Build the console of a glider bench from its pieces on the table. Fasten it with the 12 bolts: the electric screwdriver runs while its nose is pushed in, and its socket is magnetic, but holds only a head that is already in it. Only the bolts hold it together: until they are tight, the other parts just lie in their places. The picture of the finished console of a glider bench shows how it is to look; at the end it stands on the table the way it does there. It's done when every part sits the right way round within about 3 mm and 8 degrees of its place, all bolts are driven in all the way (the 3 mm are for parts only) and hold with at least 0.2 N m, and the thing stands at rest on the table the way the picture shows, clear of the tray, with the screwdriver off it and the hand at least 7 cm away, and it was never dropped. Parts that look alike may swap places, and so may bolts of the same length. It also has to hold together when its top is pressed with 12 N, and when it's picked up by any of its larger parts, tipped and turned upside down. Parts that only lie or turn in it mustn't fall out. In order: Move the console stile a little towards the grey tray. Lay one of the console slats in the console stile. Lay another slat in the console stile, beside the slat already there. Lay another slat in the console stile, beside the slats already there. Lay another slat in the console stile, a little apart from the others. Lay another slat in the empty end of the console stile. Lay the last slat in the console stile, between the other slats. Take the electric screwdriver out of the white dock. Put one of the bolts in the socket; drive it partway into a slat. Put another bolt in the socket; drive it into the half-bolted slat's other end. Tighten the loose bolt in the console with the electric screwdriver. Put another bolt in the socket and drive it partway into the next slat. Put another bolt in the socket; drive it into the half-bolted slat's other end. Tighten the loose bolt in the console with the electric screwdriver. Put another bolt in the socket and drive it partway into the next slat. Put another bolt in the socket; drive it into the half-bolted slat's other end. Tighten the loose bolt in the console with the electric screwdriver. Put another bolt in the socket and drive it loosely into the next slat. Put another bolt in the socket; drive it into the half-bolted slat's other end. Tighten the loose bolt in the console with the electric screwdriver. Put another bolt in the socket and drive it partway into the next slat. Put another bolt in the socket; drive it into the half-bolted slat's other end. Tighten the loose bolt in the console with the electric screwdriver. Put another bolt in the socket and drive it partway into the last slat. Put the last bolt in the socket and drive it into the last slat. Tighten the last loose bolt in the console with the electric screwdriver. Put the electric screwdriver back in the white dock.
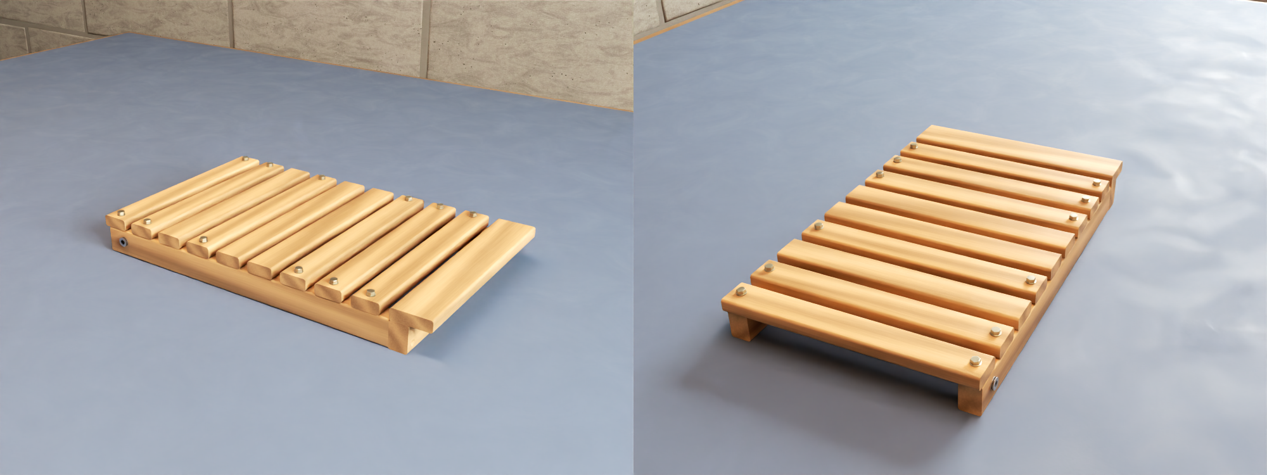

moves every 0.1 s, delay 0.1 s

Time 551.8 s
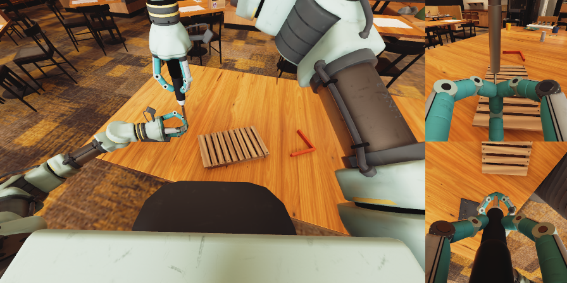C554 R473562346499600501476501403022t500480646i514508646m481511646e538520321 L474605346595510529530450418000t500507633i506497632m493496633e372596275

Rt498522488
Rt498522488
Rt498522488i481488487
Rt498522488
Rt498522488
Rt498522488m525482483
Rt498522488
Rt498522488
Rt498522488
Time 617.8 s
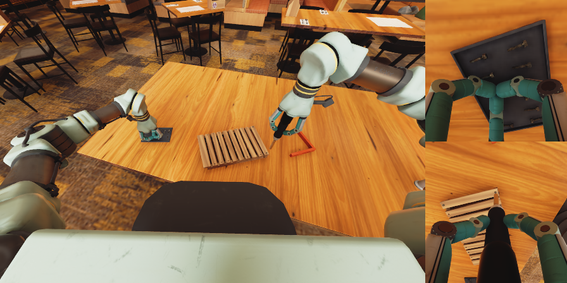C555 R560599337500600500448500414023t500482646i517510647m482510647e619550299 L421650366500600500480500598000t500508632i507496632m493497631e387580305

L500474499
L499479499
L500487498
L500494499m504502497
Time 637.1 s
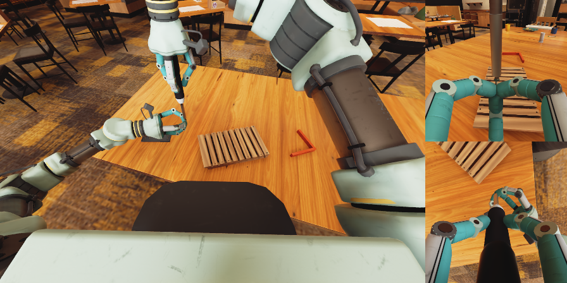C554 R473561346497600501413498452023t500482646i517510646m481510647e537523322 L473601346596510528529450418000t500508632i507496633m493496632e372595275

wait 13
L501498499
L500497499
hold
hold
Rm528486482 L501497498
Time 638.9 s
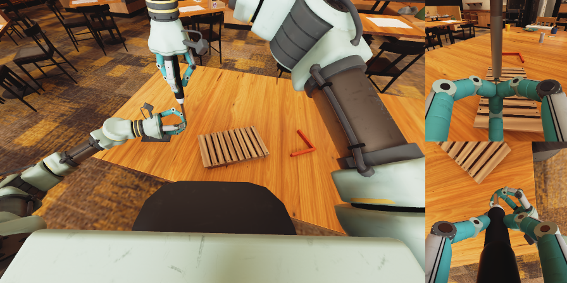C554 R473561346497600501413498452023t500482646i517510646m481510647e537523322 L473601347596510528529450418000t500508632i507496633m493496632e372595275

L501496498
L501495498
L501495499
L501495499
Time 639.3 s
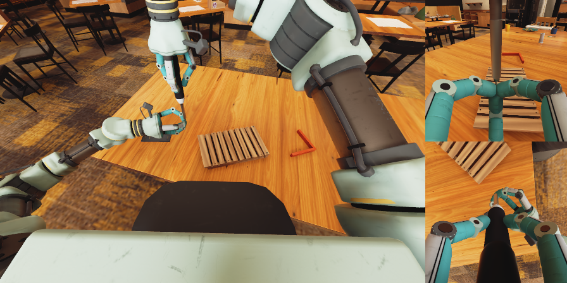C554 R473561346497600501413498452023t500482646i517510646m481510647e537523322 L473600346596510528529450418000t500508632i507496633m493496632e372595275

hold
L501496499i494503496m505503496
Lt500496497m506504495
Lt500495497i493504495
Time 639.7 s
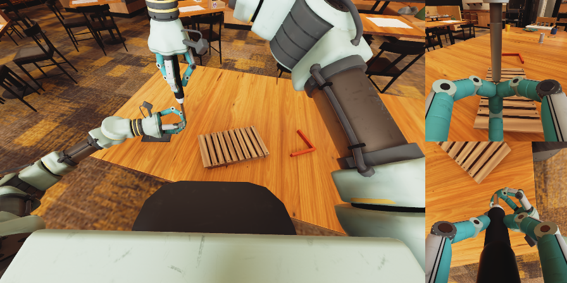C554 R472561346497600501413498452022t500483646i517510646m481510647e537523322 L473600346596510528529450418000t500507632i507496633m493496633e372594276

Ri473486481 Li492504494m507505494
Lt500495496
hold
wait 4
Ri473486482
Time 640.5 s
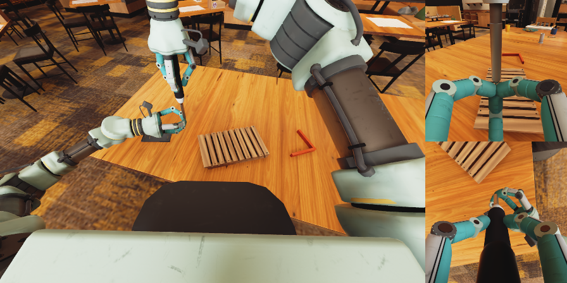C554 R472561346497600501413497452022t500482646i517510646m481510647e537523322 L473599347596510528529450418000t500507632i507496633m493495633e372594276

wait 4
L501499498
hold
L500500499
Rm528487482
hold
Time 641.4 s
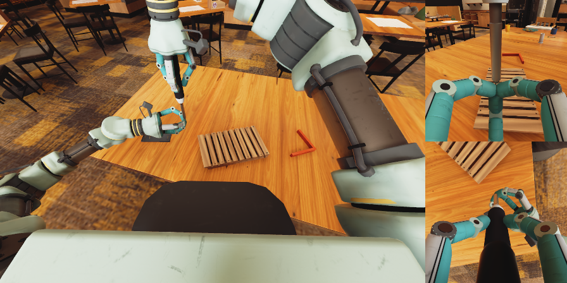C554 R472561346497600501413498452022t500482646i517510646m481510647e537523322 L473600347596510528529450418000t500507632i507496633m493496633e372595275

L500498499
hold
L501497499
L502496499
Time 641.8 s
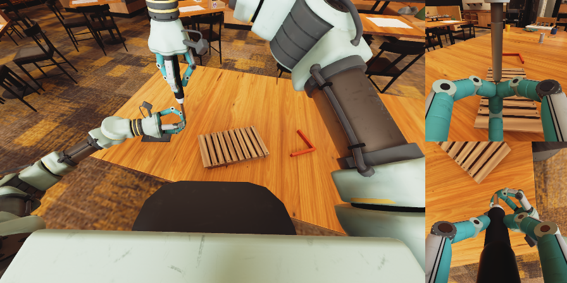C554 R472561346497600501413498452022t500482646i517510646m481510647e537523322 L472600347596510528529450418000t500507632i507496633m493495633e372594275

L502495499
hold
Lt500497498i496503497m504503497
hold
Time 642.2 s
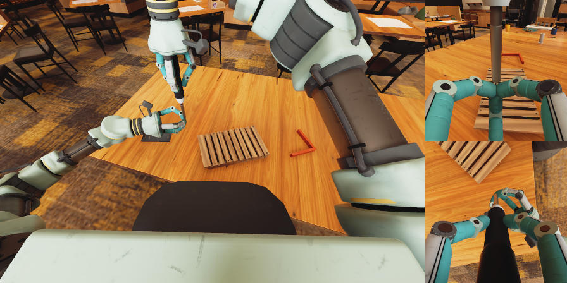C554 R472561346497600501413498452022t500482646i517509646m481510647e537523322 L473599347596510528529450418000t500507632i506496633m494495632e372594276

hold
hold
hold
hold
hold
Rm528486482
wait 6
L501499498
L501500498i497503497
Ri473487482 L501502498t500498499i497503498m503502498
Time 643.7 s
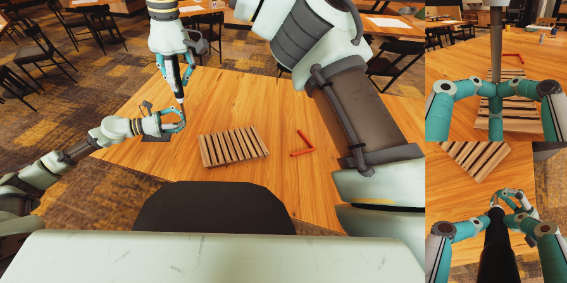C554 R472561346497600501413498452022t500482646i517509646m481510647e537523322 L473599347596510528529450418000t500507632i506496633m493495632e372594276

L501504498i498502498
L501505498m502502498
L501507499
L501507499m502502499
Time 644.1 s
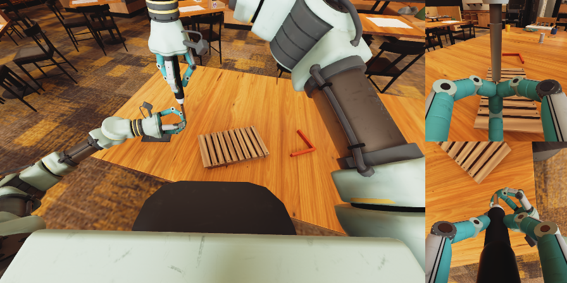C554 R472561346497600501413498452022t500482646i517510646m481510647e537523322 L473601346596510528529450418000t500508633i507496633m493496632e372595275

L501505500t500498499
L501502499i497501498m502501499
L501500499
hold
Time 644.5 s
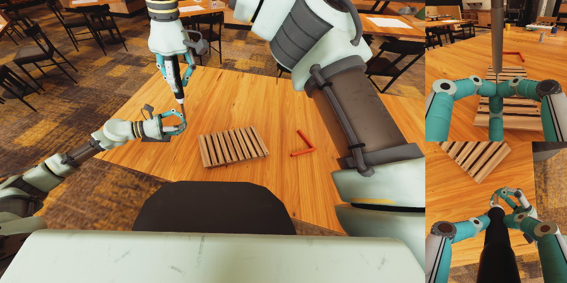C554 R473561346497600501413498452022t500482646i517510646m481510647e537523322 L473603347596510528529450418000t500507633i507496633m493496633e372596275

hold
hold
hold
hold
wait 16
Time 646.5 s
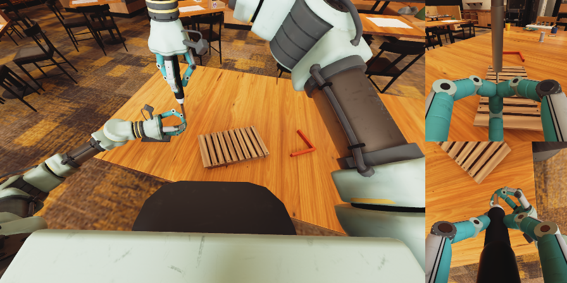C554 R473561346497600501413498452022t500482646i517510646m481510647e537523322 L473603347596510528529450418000t500507633i507496633m493496633e372596275

hold
hold
hold
hold
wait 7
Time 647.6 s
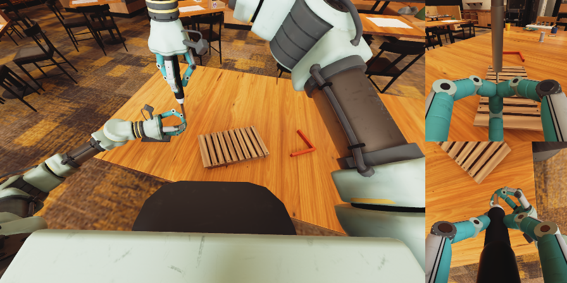C554 R473561346497600501413498452022t500482646i517510646m481510647e537523322 L473603347596510528529450418000t500507633i507496633m493496633e372596275

hold
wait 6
Rm529487482
hold
hold
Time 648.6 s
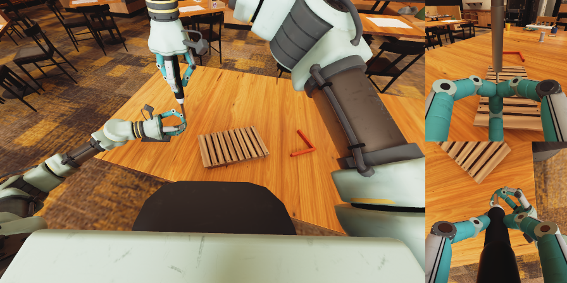C554 R473561346497600501413498452022t500482646i517510646m482510647e537523322 L473603347596510528529450418000t500507633i507496633m493496633e372596275

hold
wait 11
Rm528486482
hold
hold
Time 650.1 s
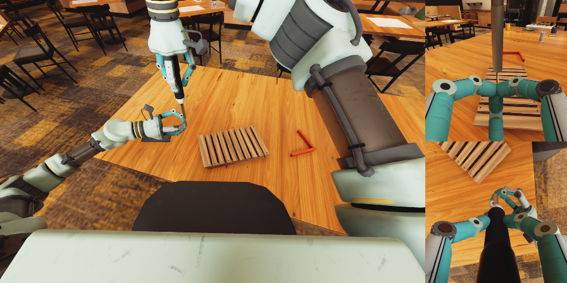C554 R473561346497600501413498452022t500482646i517510646m481510647e537523322 L473603347596510528529450418000t500507633i507496633m493496633e372596275

hold
hold
hold
hold
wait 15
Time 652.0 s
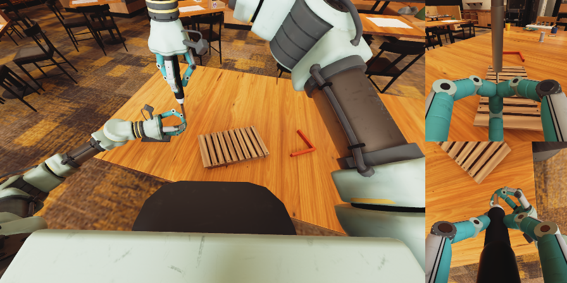C554 R473561346497600501413498452022t500482646i517510646m481510647e537523322 L473603347596510528529450418000t500507633i507496633m493496633e372596275

hold
hold
hold
hold
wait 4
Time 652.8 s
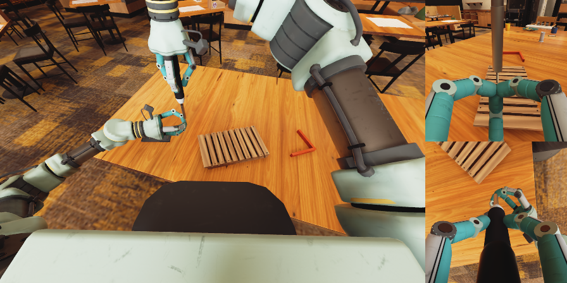C554 R473561346497600501413498452022t500482646i517510646m481510647e537523322 L473603347596510528529450418000t500507633i507496633m493496633e372596275

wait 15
Rm529486481
hold
hold
hold
hold
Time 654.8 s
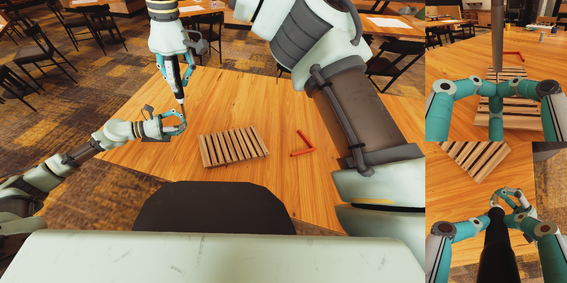C554 R473561346497600501413498452022t500482646i517510646m482510647e537523322 L473603347596510528529450418000t500507633i507496633m493496633e372596275

hold
R510497497501499500500 L494501497t500499499i498500499m501501499
R522495495501496500500e520504504 L482506494t500502499i501499499m498499499
R539497493500493500500 L468513496496497509500t500506500i504497500m495498500
R553501491500490500500 L456519503490492523500t500506500i505497500m495497500
R562506491500489500500 L450523512485488535500
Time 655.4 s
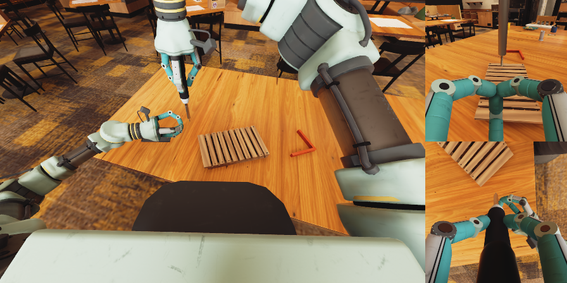C554 R480561345497600501415498447022t500482646i517510646m481510647e548525323 L466606346595515529532450420006t500511632i509495632m491495632e368591271

R565510491500489501500 L450525518482486541500
R564513491500489501500 L452526521482484541500
R564514491500488500500 L455524521483484538500
R564514490500488500500 L460520519482479530500
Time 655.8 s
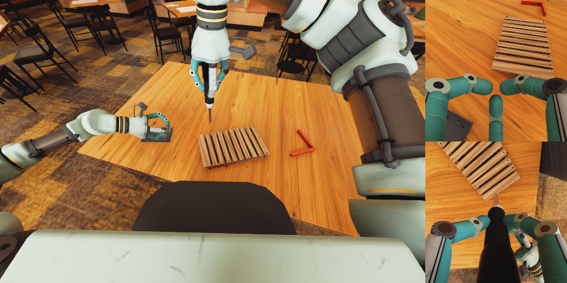C554 R501565343496600501423498437022t500482646i517510646m482510647e570529323 L449617352573559534564457436012t500514632i512493633m488493632e363572277

R565512489499488499500 L469516516481470518500
R566511489499488500500 L477513511481461508500
R568510490500488500500 L482513508481456502500
R569510490500488500500 L483512506482454499500
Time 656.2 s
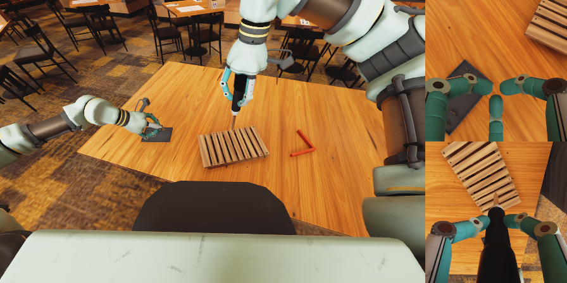C555 R522570340496600501432498426022t500482646i517510646m482510647e591533317 L438623357546580538588462472012t500514632i512493633m488493632e365570281

R569510490500488500500 L484512506482453498500
R565514491500488500500e552514467 L484513506482453498500
R558521491500489500500 L484514507481453499500
R545530493500491500500 L483513508481453499500
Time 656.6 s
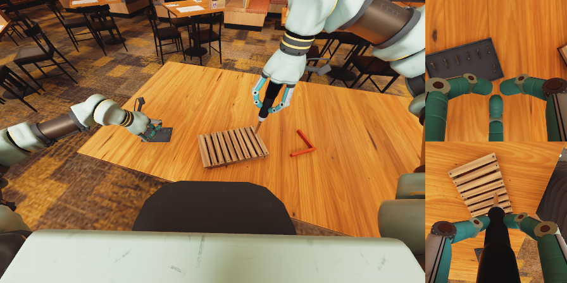C554 R547575337495600500444497417022t500482646i517509646m482510647e610536306 L430629360524589539585461536012t500514632i512493633m488493632e367572286

R529536494 L483512509481453499500
R515540496 L483512509482453498500
R505543497 L483512509482453498500
R501542499 L482512509482454499500
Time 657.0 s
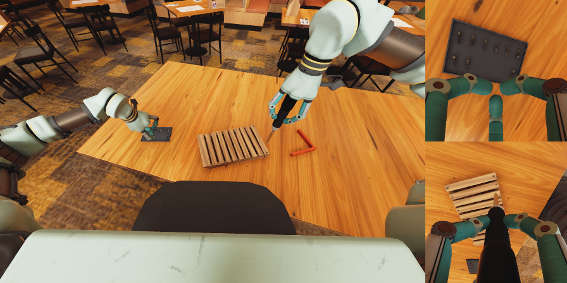C554 R554586336495600500449497414022t500482646i517509646m482510647e616545301 L424633363509595529557471577012t500514632i512493633m488493632e373573293

R499537499 L482512510481454499500
R499530499 L482512509482455499500
R500521499 L482512508483457499500
R500513499 L485509505486464499500
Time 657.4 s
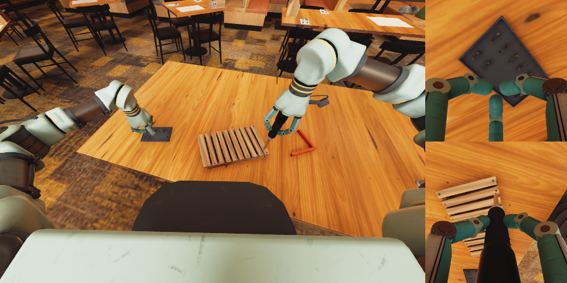C555 R554600336495600500448497414022t500482646i517509646m482510647e617552301 L417638366500600508502492600012t500514632i512493633m488493632e380574301

L491505502491478499500
R500501498
hold
L500499499
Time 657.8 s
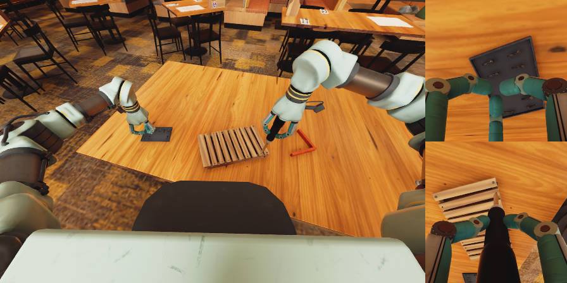C555 R554602336495600500448497414022t500482646i517509646m482510647e617553300 L415639366501600500483501598012t500514632i512493633m488493632e383575303

L500499499
hold
hold
hold
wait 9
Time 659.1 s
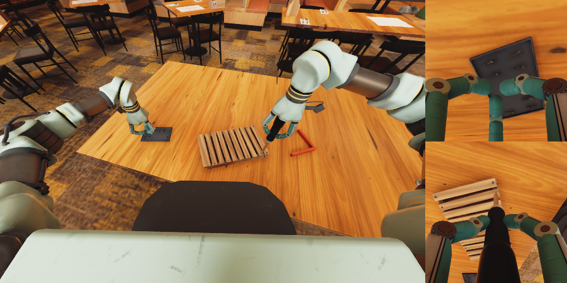C555 R554602336495600500448497414022t500482646i517509646m482510647e617553300 L415640366500600500483500599012t500514632i512493633m488493632e383575303

hold
hold
hold
hold
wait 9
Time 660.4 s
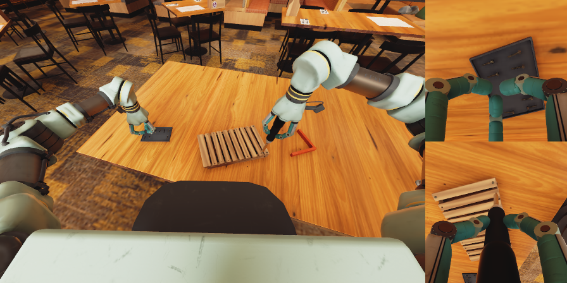C555 R554602336495600500448497414022t500482646i517509646m482510647e617553300 L415640366500600500483500599012t500514632i512493633m488493632e383575303

hold
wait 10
R499499499
R499501499
R499502498
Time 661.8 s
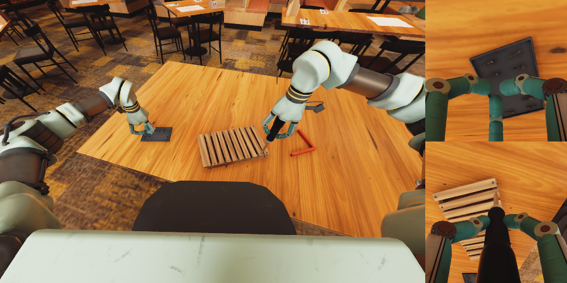C555 R554602336495600500448497414022t500482646i517510646m482510647e617554301 L415640366500600500483500599012t500514632i512493633m488493632e383575303

R499501498
R500501498
R500501499
R500502499
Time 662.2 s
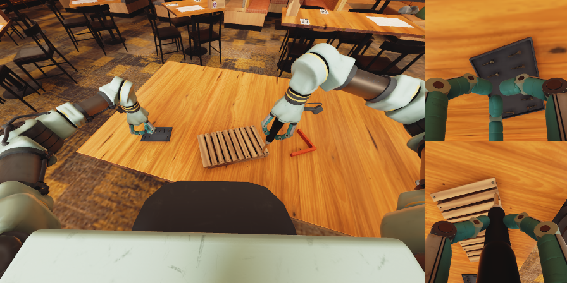C555 R554604335495600500448497414022t500482646i517510646m482510647e617554300 L415640366500600500483500599012t500514632i512493633m488493632e383575303

R500502499
R500502499
R500502499
R500501499i473487483
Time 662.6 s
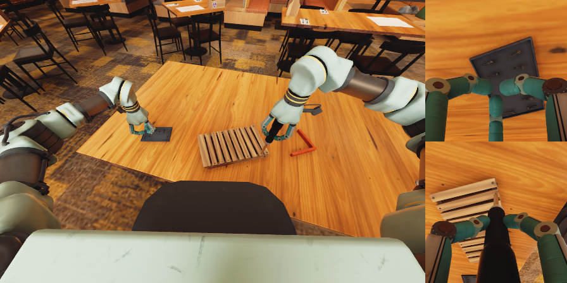C555 R554605336495600500448497414022t500482646i517510646m482510647e617555300 L415640366500600500483500599012t500514632i512493633m488493632e383575303

R500500499
hold
hold
hold
